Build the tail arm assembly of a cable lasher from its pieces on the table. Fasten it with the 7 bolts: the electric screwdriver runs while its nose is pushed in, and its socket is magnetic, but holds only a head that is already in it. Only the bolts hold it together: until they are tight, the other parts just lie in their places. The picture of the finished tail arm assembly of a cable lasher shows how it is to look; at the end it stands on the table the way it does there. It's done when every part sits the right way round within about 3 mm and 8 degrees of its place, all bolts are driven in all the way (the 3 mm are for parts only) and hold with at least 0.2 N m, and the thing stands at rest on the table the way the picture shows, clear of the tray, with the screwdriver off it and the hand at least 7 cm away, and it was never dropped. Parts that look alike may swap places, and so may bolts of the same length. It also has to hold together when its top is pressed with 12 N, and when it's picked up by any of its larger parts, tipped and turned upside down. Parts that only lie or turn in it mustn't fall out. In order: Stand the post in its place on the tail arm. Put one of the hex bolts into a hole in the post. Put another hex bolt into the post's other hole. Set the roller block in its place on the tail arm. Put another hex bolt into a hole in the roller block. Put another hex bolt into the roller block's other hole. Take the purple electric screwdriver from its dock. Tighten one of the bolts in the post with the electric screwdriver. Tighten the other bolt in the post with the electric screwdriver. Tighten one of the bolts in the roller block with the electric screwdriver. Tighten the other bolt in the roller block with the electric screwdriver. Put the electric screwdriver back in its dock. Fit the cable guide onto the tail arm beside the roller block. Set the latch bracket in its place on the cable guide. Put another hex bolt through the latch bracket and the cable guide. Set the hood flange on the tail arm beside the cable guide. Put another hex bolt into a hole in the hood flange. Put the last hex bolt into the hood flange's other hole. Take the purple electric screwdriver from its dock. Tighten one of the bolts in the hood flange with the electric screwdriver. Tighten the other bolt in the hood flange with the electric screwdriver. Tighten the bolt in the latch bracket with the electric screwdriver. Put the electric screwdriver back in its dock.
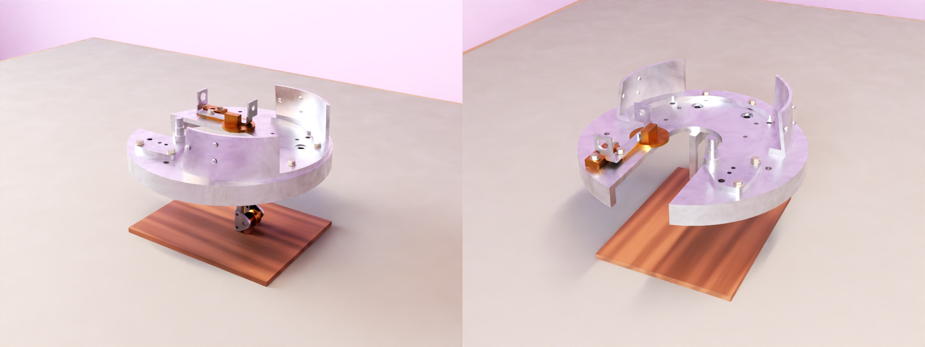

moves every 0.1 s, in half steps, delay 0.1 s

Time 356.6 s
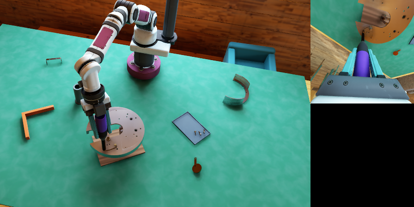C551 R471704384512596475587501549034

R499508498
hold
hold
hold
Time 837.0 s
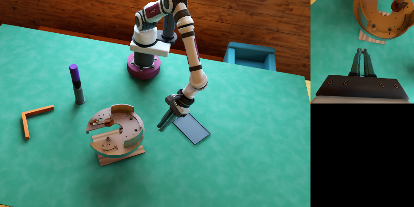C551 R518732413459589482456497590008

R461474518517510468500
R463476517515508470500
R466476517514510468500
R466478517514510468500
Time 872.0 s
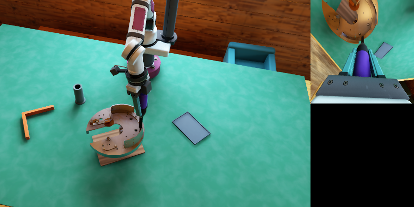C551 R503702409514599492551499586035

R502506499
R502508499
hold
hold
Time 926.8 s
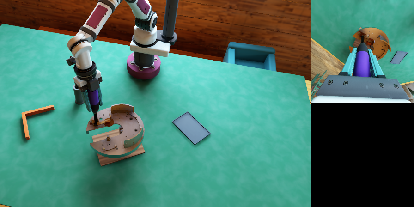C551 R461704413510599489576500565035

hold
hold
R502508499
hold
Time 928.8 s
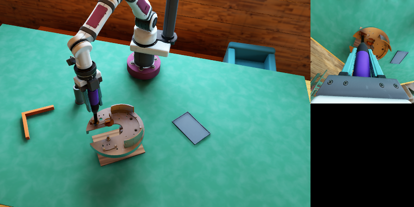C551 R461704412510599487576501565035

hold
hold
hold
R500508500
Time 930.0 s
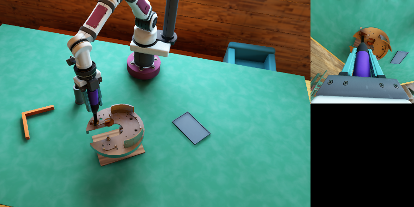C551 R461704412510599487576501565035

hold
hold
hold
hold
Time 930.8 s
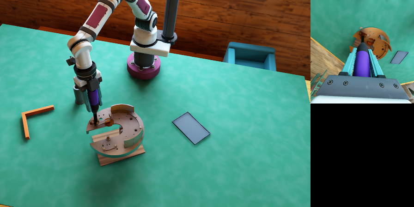C551 R461704412510599487576501565035

R503512500
hold
hold
R500514500
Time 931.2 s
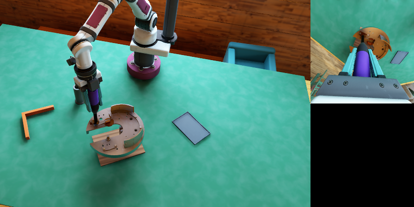C551 R461704412510599487576501565035

hold
hold
R503512500
hold
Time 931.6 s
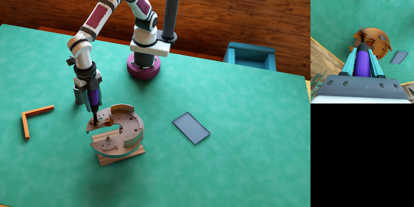C551 R461705412510599488576501565035

R503514500
hold
hold
hold
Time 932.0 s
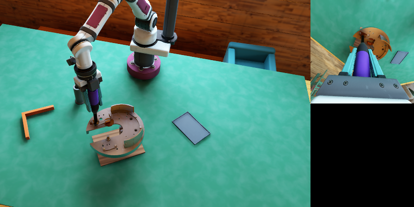C551 R461705412510599487576501565035

hold
hold
hold
hold
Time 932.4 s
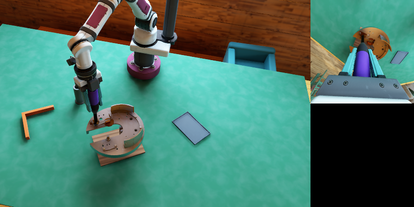C551 R461705412510599487576501565035

hold
hold
hold
hold
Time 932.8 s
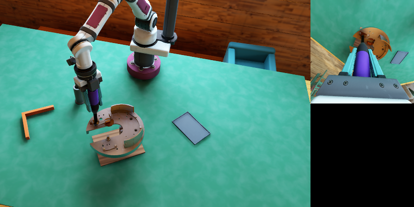C551 R461705412510599487576501565035

R500516500
hold
hold
R503516500
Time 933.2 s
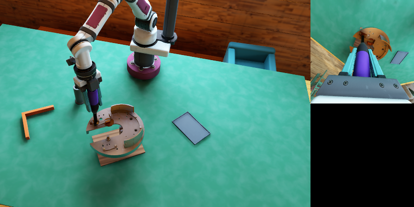C551 R461705412510599488576501565035

hold
hold
hold
hold
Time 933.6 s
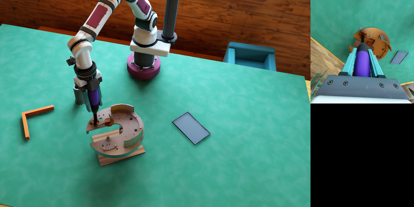C551 R461705412510599488576501565035

hold
hold
hold
hold
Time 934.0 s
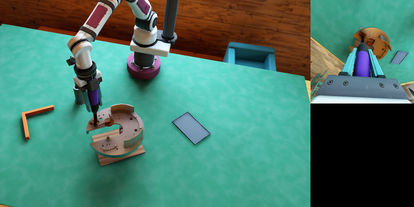C551 R461705412510599487576501565035

hold
hold
hold
hold
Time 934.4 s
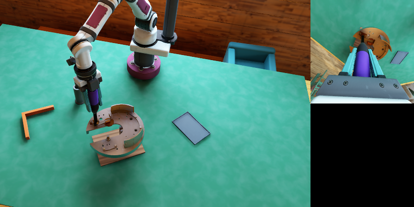C551 R461705412510599487576501565035

hold
hold
hold
hold
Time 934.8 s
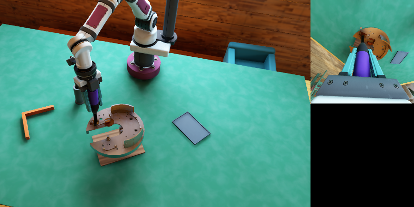C551 R461705412510599487576501565035

R503514500
hold
hold
hold
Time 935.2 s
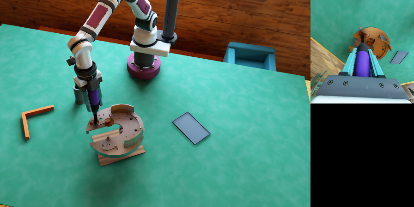C551 R461705412510599487576501565035

hold
R500516500
hold
hold
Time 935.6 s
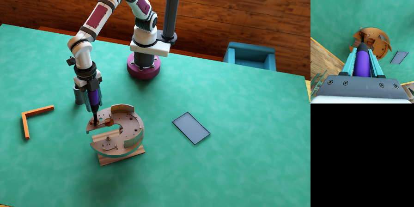C551 R461705412510599488576501565035

R503516500
hold
hold
hold
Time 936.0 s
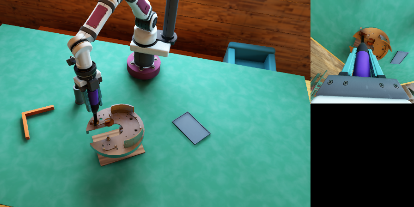C551 R461705412510599487576501565035

hold
hold
hold
hold
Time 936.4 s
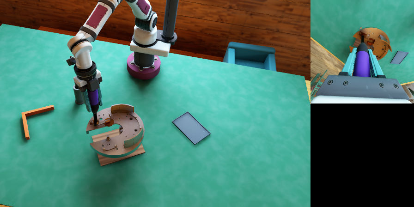C551 R461705412510599488576501565035

hold
hold
hold
hold
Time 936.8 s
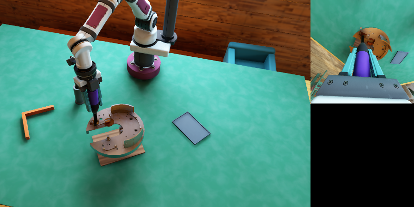C551 R461705412510599487576501565035

hold
hold
hold
hold
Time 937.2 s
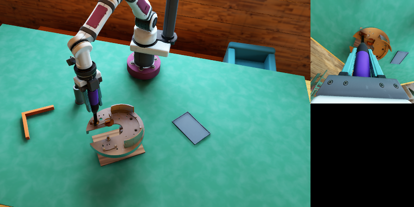C551 R461705412510599487576501565035

hold
hold
hold
hold
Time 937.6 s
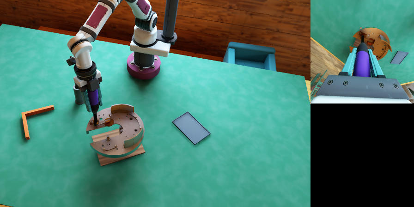C551 R461705412510599487576501565035

hold
hold
hold
hold
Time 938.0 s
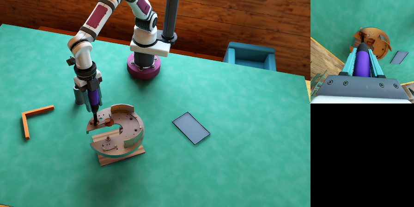C551 R461705412510599487576501565035

hold
hold
hold
hold
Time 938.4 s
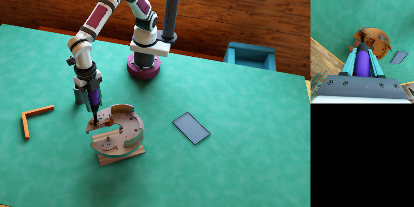C551 R461705412510599488576501565035

hold
hold
hold
hold
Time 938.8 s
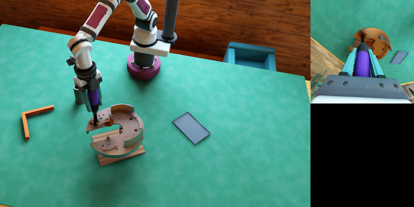C551 R461705412510599487576501565035

hold
hold
hold
hold
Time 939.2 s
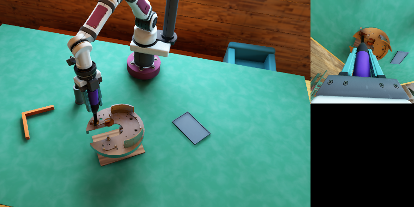C551 R461705412510599487576501565035

hold
hold
hold
hold
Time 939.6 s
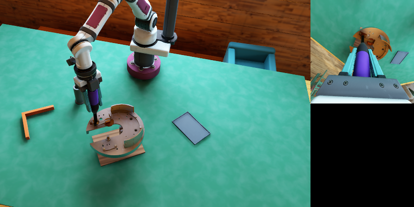C551 R461705412510599488576501565035

hold
hold
hold
hold
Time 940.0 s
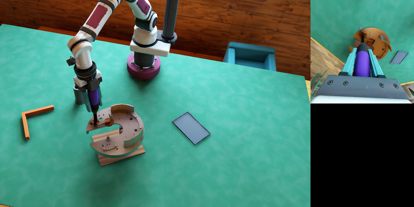C551 R461705412510599488576501565035

hold
hold
hold
hold
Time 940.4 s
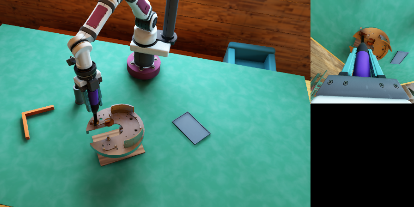C551 R461705412510599487576501565035

hold
hold
hold
hold
